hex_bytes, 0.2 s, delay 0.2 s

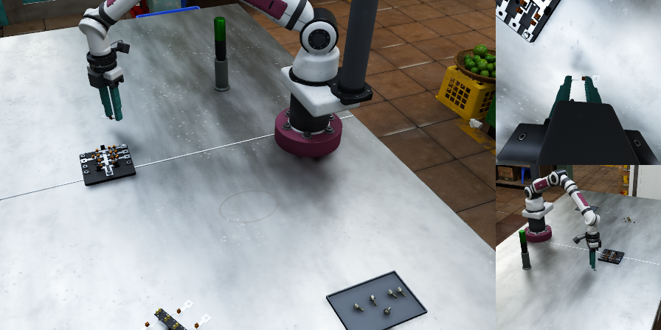R -349 685 1050, -1 100 1, -85 -1 52, 23. Camera 728, 0 63 77, 100 0 0

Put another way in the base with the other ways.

9F57617B87F380B558C6B
